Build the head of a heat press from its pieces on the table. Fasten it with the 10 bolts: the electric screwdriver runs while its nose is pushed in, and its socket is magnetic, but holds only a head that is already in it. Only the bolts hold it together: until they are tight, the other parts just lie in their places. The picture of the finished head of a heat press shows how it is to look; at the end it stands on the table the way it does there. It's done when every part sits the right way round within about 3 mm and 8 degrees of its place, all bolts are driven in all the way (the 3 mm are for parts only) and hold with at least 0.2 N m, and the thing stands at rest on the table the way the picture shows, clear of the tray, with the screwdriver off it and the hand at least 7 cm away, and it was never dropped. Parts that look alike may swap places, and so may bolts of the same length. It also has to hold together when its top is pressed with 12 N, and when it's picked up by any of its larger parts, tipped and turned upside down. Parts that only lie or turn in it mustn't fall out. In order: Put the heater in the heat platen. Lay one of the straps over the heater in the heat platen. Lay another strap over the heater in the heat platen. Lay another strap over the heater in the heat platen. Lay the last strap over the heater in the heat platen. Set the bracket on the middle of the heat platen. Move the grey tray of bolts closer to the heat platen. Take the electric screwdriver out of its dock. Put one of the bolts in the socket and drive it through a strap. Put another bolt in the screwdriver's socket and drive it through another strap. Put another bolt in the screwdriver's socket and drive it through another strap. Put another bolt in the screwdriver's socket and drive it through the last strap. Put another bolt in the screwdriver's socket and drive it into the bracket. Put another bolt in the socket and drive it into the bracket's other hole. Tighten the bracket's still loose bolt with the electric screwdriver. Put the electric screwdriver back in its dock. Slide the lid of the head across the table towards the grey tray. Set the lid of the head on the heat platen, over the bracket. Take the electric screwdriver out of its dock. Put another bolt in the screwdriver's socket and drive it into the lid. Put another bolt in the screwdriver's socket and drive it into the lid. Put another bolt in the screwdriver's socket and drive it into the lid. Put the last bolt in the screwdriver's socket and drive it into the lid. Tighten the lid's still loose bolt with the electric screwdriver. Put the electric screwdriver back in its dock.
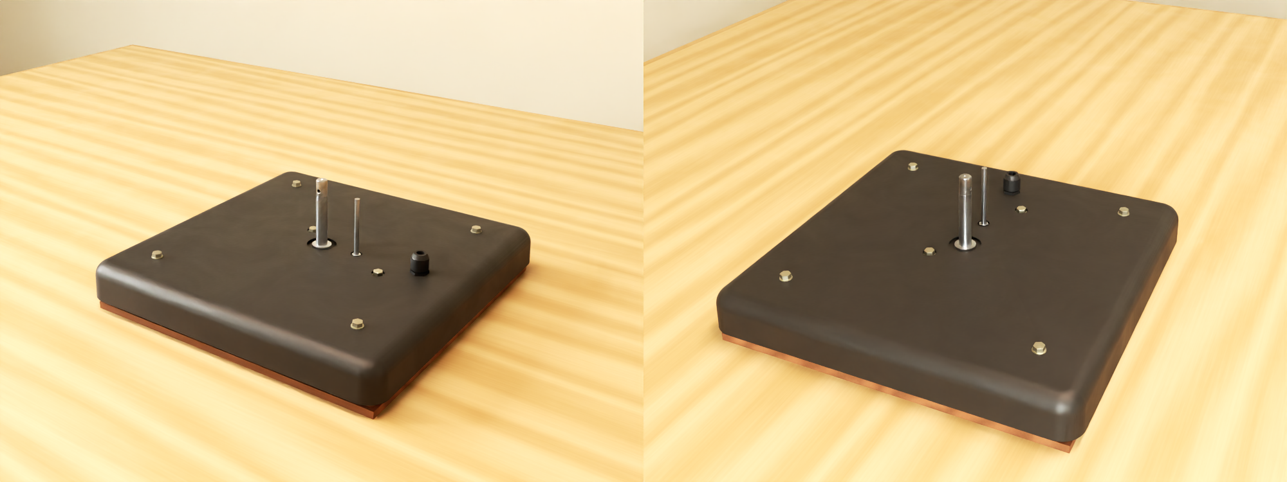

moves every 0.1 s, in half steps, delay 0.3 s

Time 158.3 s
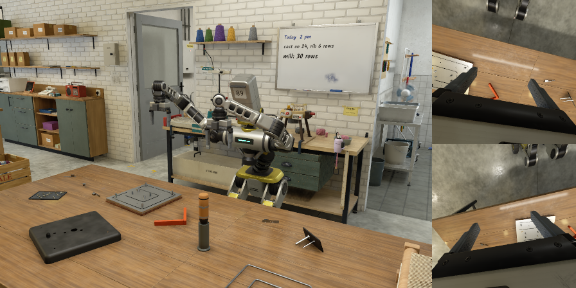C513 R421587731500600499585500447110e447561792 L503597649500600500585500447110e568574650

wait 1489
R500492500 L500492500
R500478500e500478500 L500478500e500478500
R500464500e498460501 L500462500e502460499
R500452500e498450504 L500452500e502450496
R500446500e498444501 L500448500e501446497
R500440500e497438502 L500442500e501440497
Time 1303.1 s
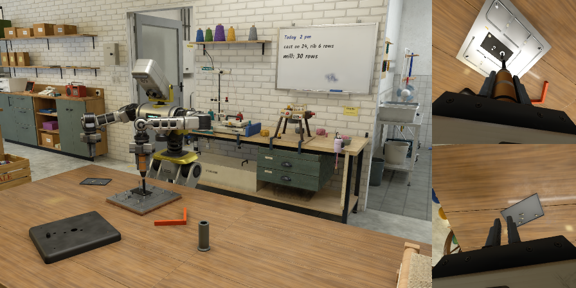C513 R323631725500600499592500461014e298596790 L414623638500600500598500479035e483569658

L501510502
hold
hold
L500508500
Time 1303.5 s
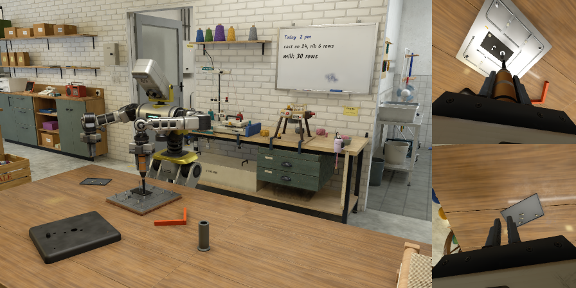C513 R323631725500600499592500461014e298596790 L414623637500600499598499479035e483569658

hold
hold
L501508502
hold
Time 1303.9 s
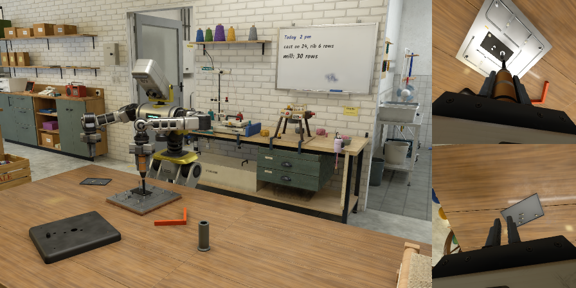C513 R323631725500600499592500461014e298596790 L414623637500600499598499479035e483569658

L498508501
hold
hold
L501506502
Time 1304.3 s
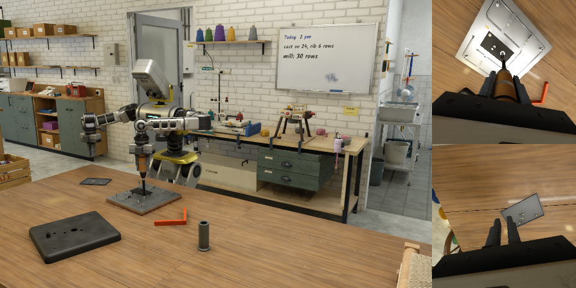C513 R323631725500600499592500461014e298596790 L414624637500600499598500480035e483570658

hold
hold
hold
hold
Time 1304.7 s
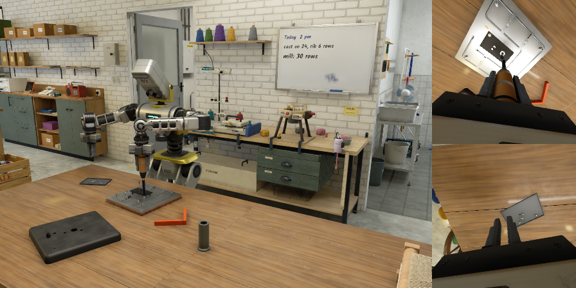C513 R323631725500600499592500461014e298596790 L414624637501600499598499480035e483570658

hold
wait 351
L500494500
L500478500
L500458500
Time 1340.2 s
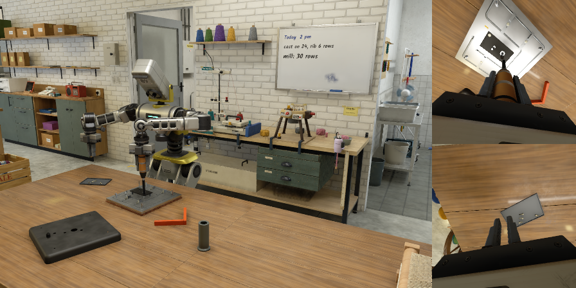C513 R323631725500600499592500461014e298596790 L414624637500600499598499479035e483570658

L500434500
L500418500
L502412505e496462506
L514432536
